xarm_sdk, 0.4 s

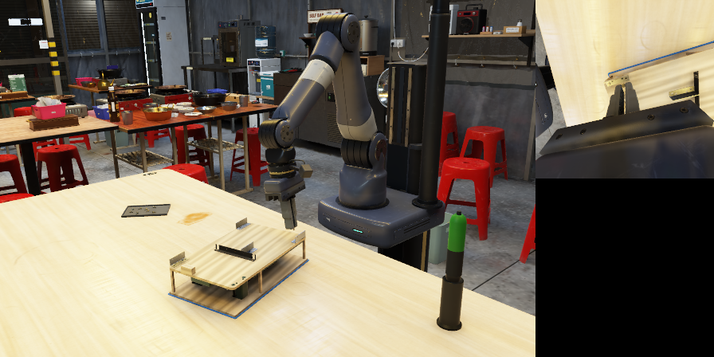R 441 100 875, -5 15 -99, 96 30 0, 6. Base. Camera 1184 949 1332, -60 -75 -29, -78 63 -3
arm.set_servo_cartesian([441.4, 100.4, 874.8, 180.0, -9.2, 107.3])
arm.set_gripper_position(46)
base.move(0.0, 0.0, 0.0)

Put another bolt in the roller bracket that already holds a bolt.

arm.set_servo_cartesian([442.8, 102.8, 866.5, 180.0, -9.2, 107.2])
arm.set_gripper_position(3)
base.move(0.0, 0.2, 0.0)
